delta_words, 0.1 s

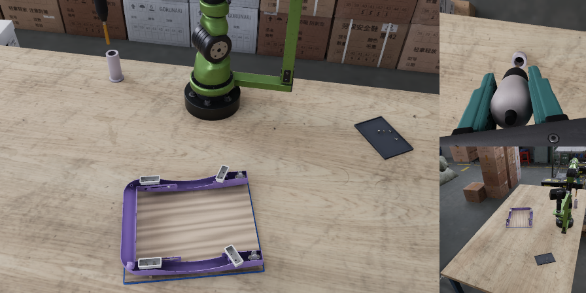R -338 654 1256, -4 96 29, 99 1 13, 36. Camera 961, 0 71 70, 100 0 0

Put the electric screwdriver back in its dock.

R right 2 down 31 away 6 ccw 2 close 36
